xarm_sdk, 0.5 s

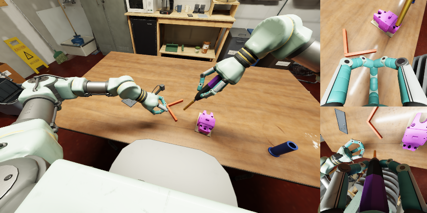R 452 -87 261, -13 50 -86, -63 -71 -32, 26, tips 0 -20 146, 20 12 146, -17 11 146. L 445 63 110, 22 -67 -71, -57 -68 46, 0, tips 0 6 131, 5 -3 131, -6 -3 131. Base. Camera 101 17 564, 61 14 -78, 22 -98 0
right.set_servo_cartesian([451.9, -87.2, 261.2, -159.8, 24.0, -33.0])
right.set_gripper_position(154)
right.move_thumb(0.0, -19.6, 145.6)
right.move_index(19.8, 11.5, 145.9)
right.move_middle(-17.2, 10.5, 145.8)
left.set_servo_cartesian([444.8, 63.4, 109.5, 147.2, -32.1, -21.3])
left.set_gripper_position(0)
left.move_thumb(0.0, 6.2, 131.3)
left.move_index(5.1, -3.3, 131.1)
left.move_middle(-5.7, -2.8, 131.3)
base.move(0.0, 0.0, 0.0)

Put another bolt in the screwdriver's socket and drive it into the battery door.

right.set_servo_cartesian([446.7, -78.7, 245.5, -159.5, 24.2, -32.9])
right.set_gripper_position(64)
right.move_thumb(2.0, 3.4, 132.6)
right.move_index(-16.3, -8.6, 116.9)
right.move_middle(12.7, -1.7, 125.8)
left.set_servo_cartesian([428.4, -2.0, 106.2, 145.1, -44.4, -28.0])
left.set_gripper_position(81)
left.move_thumb(0.0, -9.6, 118.1)
left.move_index(-15.8, 8.8, 109.9)
left.move_middle(14.6, 8.5, 110.8)
base.move(0.0, -0.1, 0.0)
